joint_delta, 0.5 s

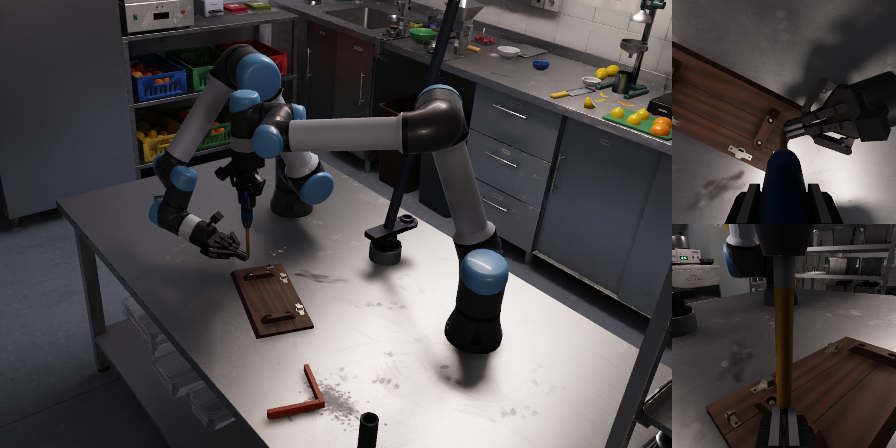R joints -10 27 118 76 42 16, 418 -167 828, -49 84 -25, 87 50 0, 2. L joints 47 23 76 98 90 56, 407 -148 1019, -1 1 -100, 15 -99 -1, 32. Camera 1267 1269 1892, -56 -67 -50, -79 62 5

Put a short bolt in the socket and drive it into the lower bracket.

R500499500501500501514 L500500500500500489490
